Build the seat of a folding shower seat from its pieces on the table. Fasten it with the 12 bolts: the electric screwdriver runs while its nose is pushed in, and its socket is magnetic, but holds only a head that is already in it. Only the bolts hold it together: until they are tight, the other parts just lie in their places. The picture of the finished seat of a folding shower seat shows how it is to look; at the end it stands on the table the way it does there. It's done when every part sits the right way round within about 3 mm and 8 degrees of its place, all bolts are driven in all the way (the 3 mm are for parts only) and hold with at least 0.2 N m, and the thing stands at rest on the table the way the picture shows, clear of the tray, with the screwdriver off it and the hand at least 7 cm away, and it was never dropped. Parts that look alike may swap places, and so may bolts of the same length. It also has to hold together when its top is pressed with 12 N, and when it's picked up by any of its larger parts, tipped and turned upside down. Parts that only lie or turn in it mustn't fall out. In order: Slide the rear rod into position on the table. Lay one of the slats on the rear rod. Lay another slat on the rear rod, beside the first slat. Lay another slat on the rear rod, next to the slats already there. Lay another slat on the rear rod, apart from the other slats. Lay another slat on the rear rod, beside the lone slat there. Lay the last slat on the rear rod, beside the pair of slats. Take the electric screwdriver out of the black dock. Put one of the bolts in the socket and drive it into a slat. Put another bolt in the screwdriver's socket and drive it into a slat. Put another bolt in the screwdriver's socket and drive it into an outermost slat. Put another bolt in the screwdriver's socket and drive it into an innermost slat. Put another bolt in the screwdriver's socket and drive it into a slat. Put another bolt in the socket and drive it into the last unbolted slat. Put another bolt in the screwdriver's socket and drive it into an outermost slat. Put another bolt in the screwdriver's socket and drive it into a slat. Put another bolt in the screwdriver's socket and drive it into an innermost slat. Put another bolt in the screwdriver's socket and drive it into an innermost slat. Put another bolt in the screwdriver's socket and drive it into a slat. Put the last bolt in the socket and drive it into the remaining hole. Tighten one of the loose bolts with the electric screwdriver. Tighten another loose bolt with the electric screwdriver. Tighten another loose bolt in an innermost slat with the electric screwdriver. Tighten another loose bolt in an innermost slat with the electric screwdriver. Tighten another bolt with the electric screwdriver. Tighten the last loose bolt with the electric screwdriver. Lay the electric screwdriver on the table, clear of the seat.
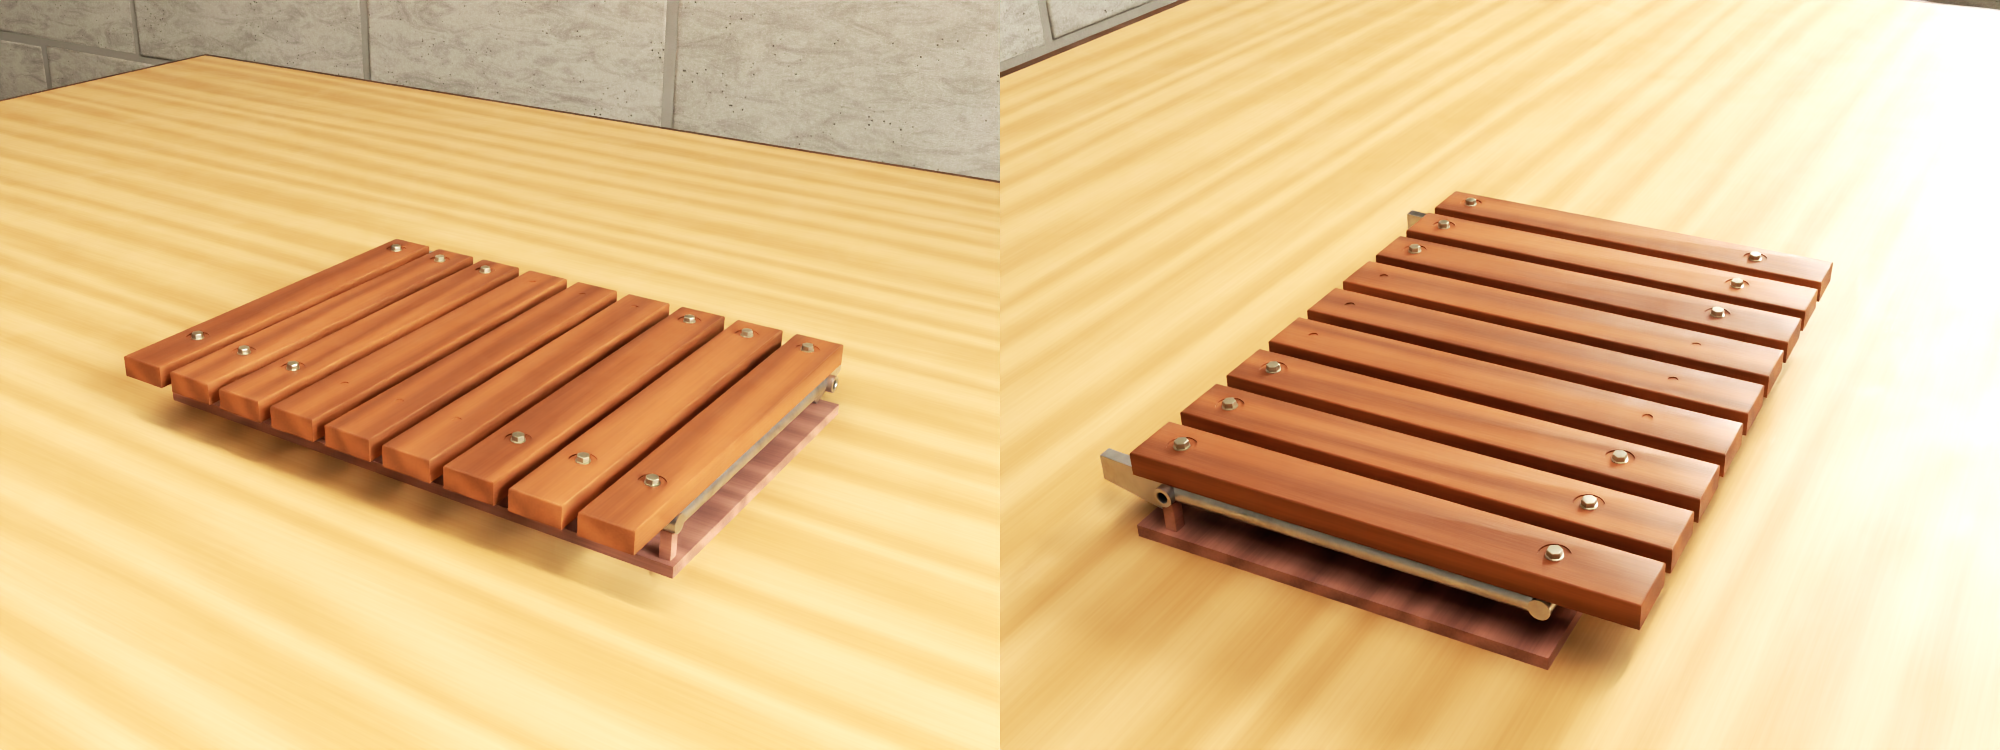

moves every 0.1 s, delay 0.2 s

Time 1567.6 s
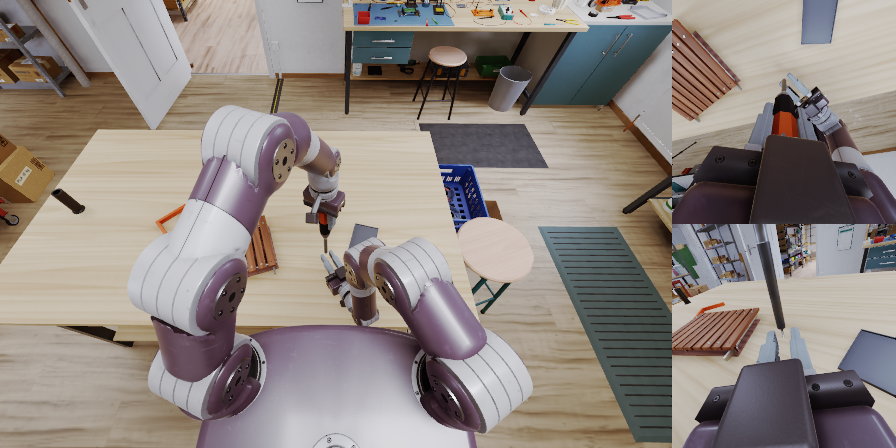C556 R491711359451512586587500549020e516635315 L492666360499600499589500454031e474560314

R518495491496503498492 L495495499500497500500
R526494496492506496500 L487497500500494500500
R533492503488509494500 L478501501500491500500
R539489508484511493500 L469506502500487500500
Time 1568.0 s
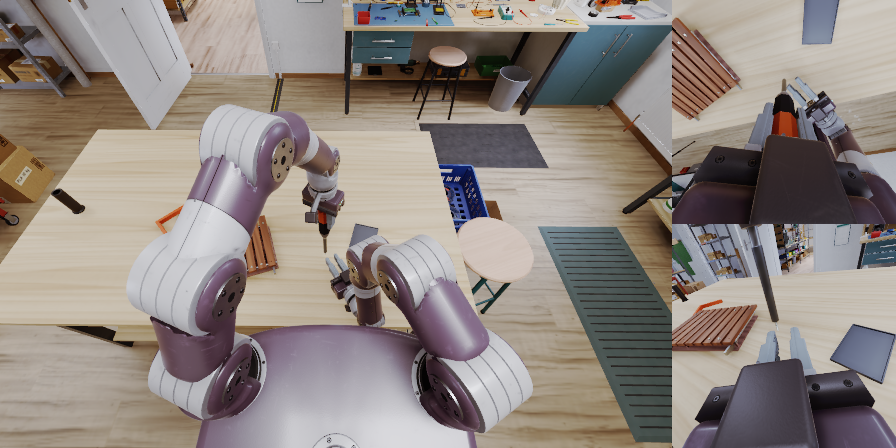C556 R498709355454518587589501546012e519630316 L490665360499600499590500457031e472559314

R544488509480513492500 L461511503500483500500
R546486507479514492500 L456513503500480500500
R546483502478513493500 L453514504500480501500
R546480496476513494500 L453514504500480501500
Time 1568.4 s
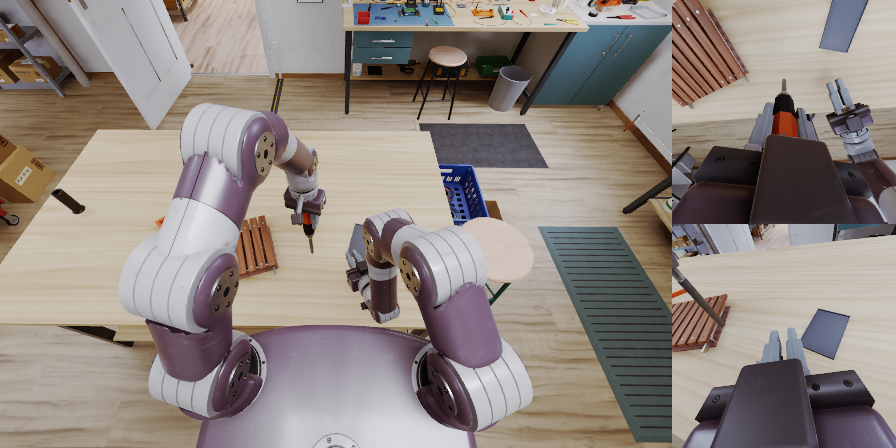C556 R514705358470542586594501533012e526614322 L478669362500600498597499475031e466560316

R544477491475512495500 L454514503500479501500
R540474486475511496500 L456514504501480501500
R537472483476511497500 L460514503501482501500
R533469480476510498500 L467513502500485501500
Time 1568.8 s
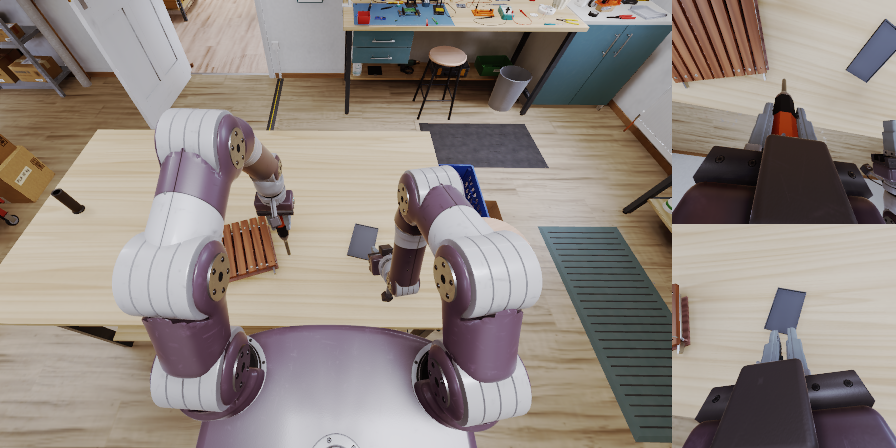C556 R536696355491575566599501512012e542580321 L455677364500600498600500510031e452565322

R529465478476509499500 L476511501500489501500
R525463476477508499500 L485508500501493500500
R519466478480507500500 L493505500501497500500
R511477486487505500500e505477492
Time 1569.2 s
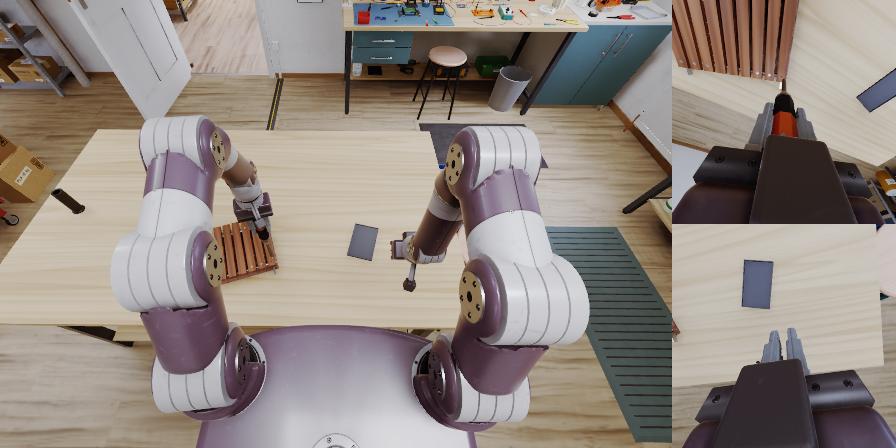C556 R548683347499591540600501500012e548562313 L443682365500600498596501529031e447569324

R507487493493502500500 L500499499e500501501
R505490496495501500500
R504492494495502500500
R506492492496502499500
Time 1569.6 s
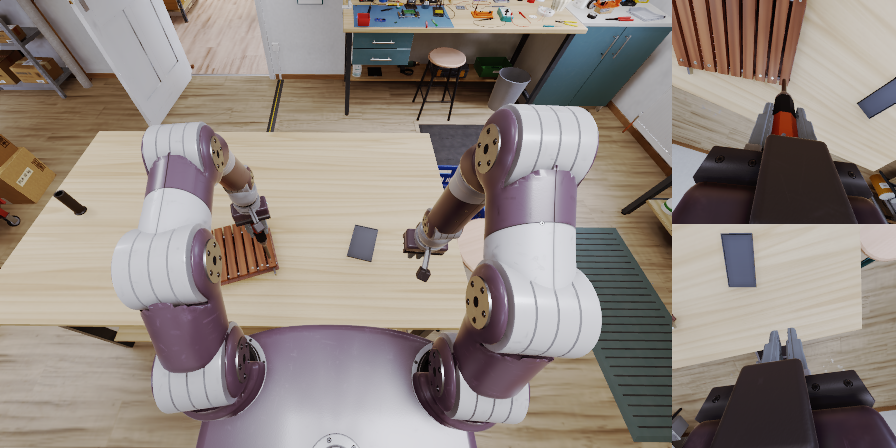C556 R553677341501598520600501492012e551553310 L441688366500600498595500531031e445575325

R505491493496501500500
R502491493496501501500e501496492
R501492494496501501500
R503492493494501501500
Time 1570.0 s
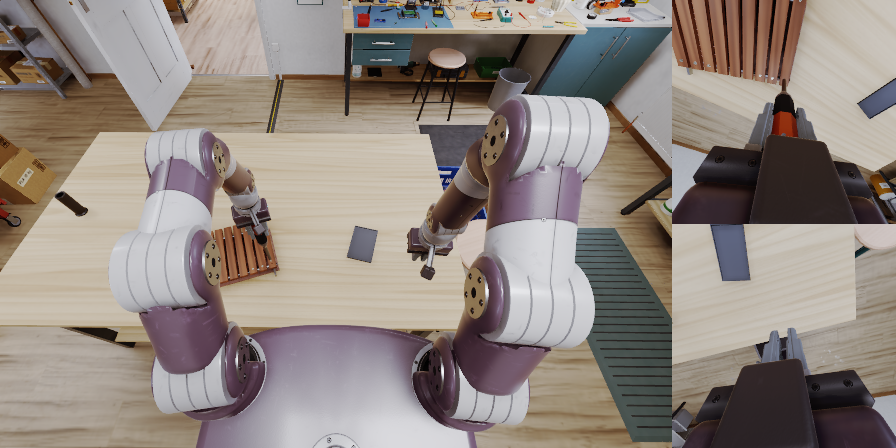C556 R555673338502599513599500490012e552549307 L441688365500600499595500531031e445575324

R505491489492502501500
R505496488492503501500
R504505491494502501500
R502511495
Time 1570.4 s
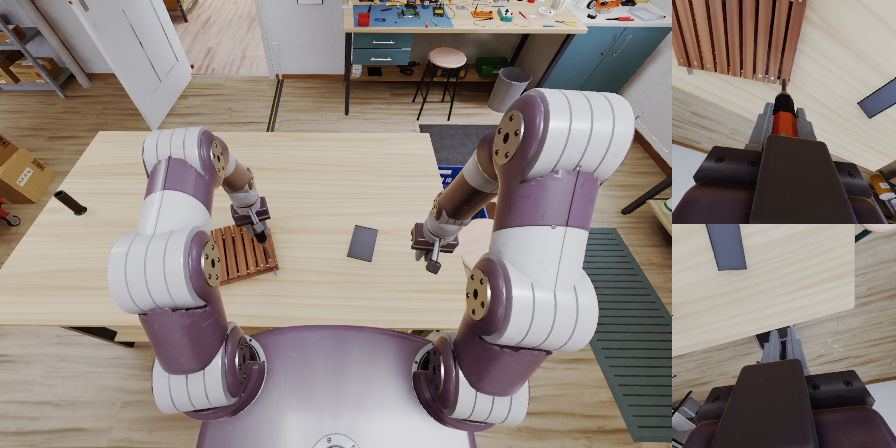C556 R556668335500600504599501487012e553547305 L441687365500600499595500531031e445574324

R501511498499500500500
R500507499
hold
hold
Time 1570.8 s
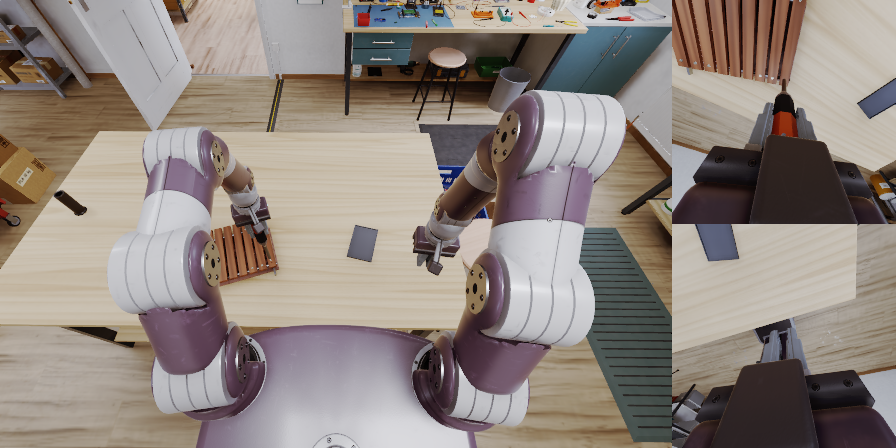C556 R557672333499600499599501486012e554550308 L441687365500600499595500531031e445574324

hold
hold
hold
hold
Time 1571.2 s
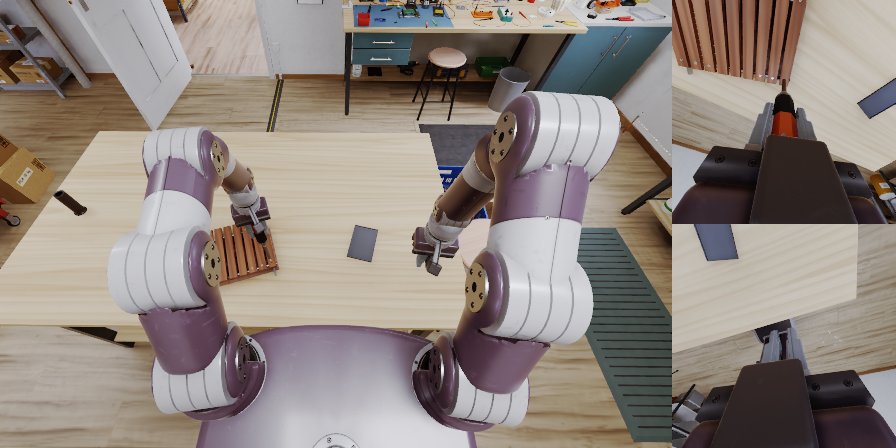C556 R557673333499600499599501486012e554550309 L441687365500600499595500531031e445574324

hold
hold
hold
hold
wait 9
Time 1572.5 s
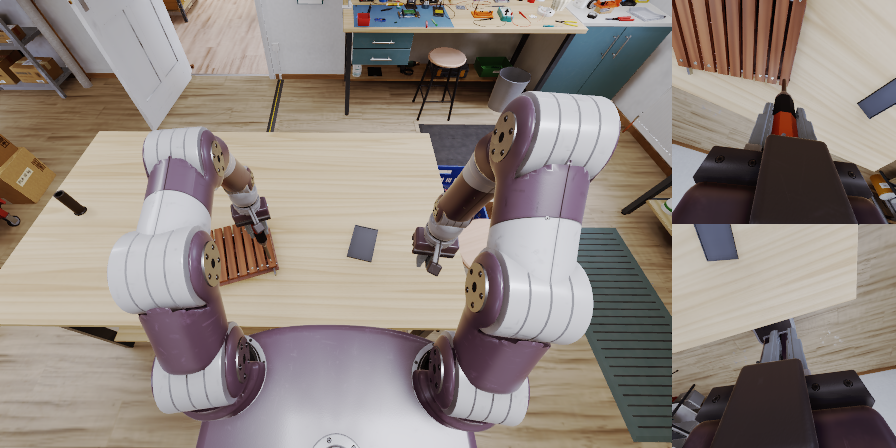C556 R557673333499600499599501486012e554550309 L441687365500600499595500531031e445574324

hold
hold
hold
hold
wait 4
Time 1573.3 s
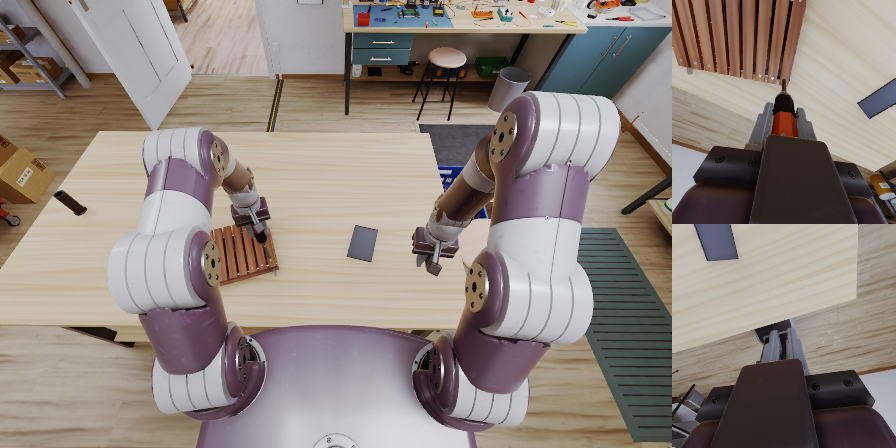C556 R557673333499600499599501486012e554550309 L441687365500600499595500531031e445574324

hold
hold
hold
hold
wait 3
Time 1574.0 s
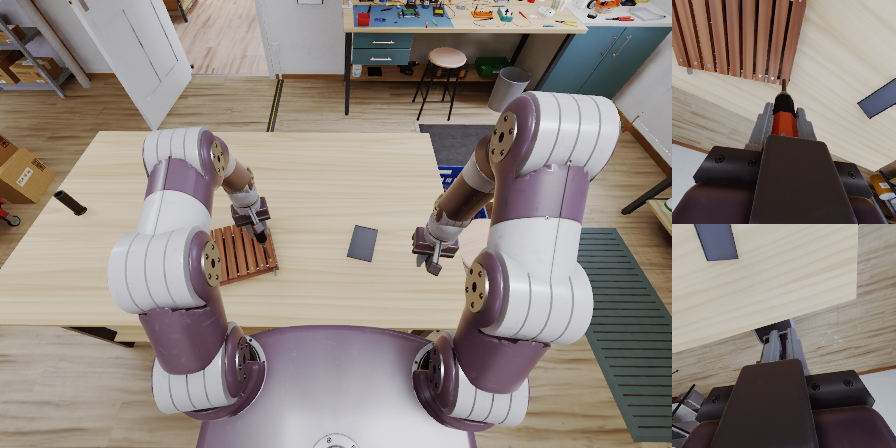C556 R557673333499600499599501486012e554550309 L441687365500600499595500531031e445574324

hold
hold
hold
hold
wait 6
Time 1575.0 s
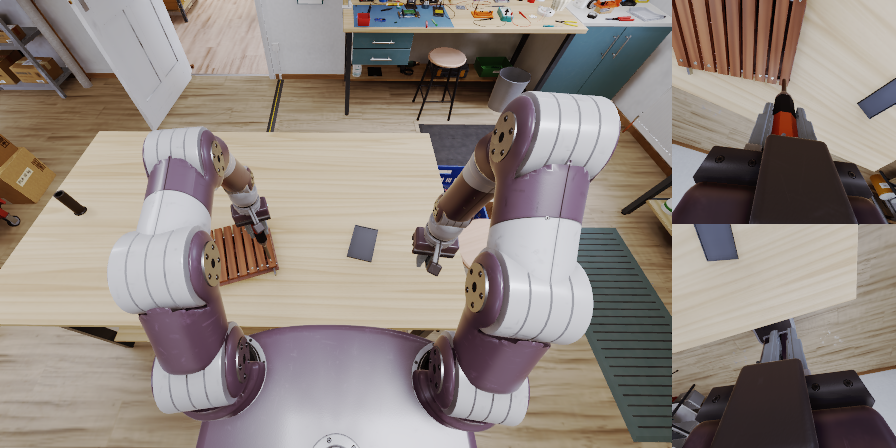C556 R557673333499600499599501486012e554550309 L441687365500600499595500531031e445574324

hold
hold
hold
hold
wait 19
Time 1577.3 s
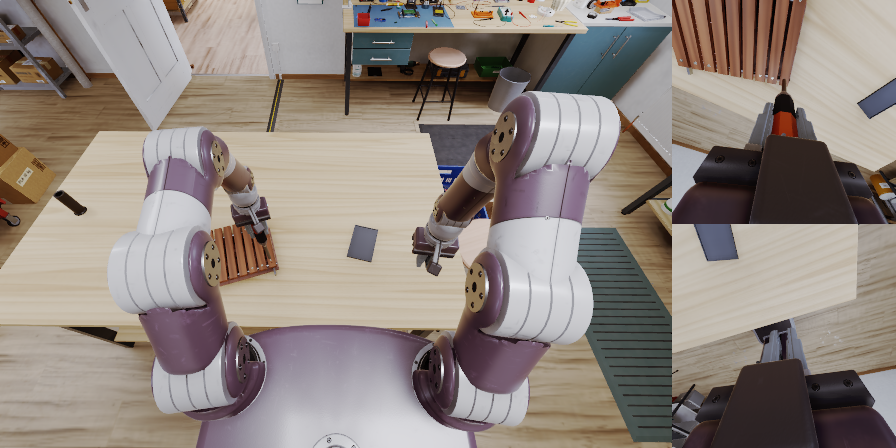C556 R557673333499600499599501486012e554550309 L441687365500600499595500531031e445574324

L501498498
L502499496
L502500495
L502500495
L502500496
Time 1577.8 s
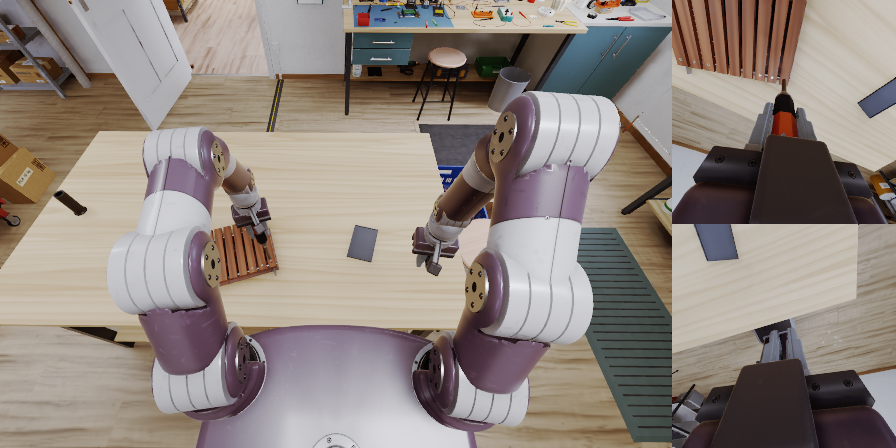C556 R557673333499600499599501486012e554550309 L441687364500600499595500531031e446573324

L501501498
L501501499
L501500499
L500500499
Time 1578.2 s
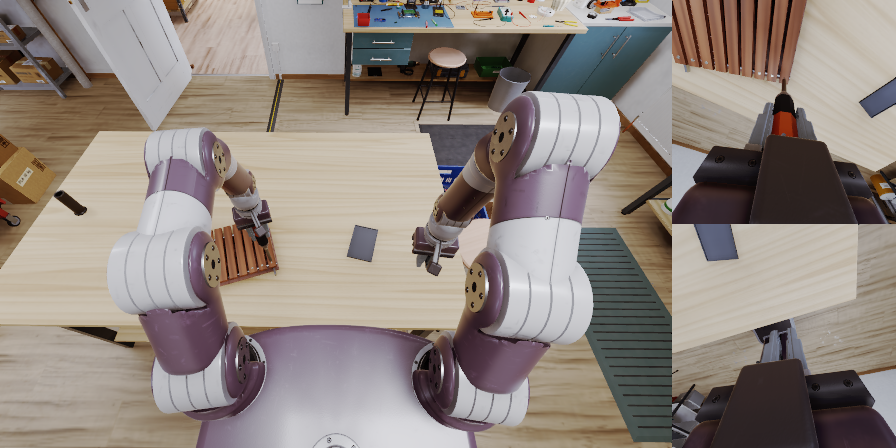C556 R557673333499600499599501486012e554550309 L442688364500600499595500531031e446574324

L500501499
L500498499
hold
hold
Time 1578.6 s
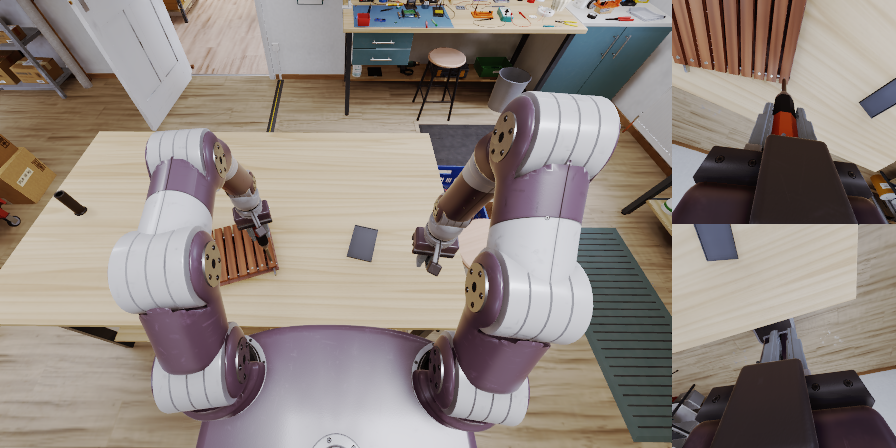C556 R557673333499600499599501486012e554550309 L442688364500600499595501531031e446574324

hold
hold
hold
hold
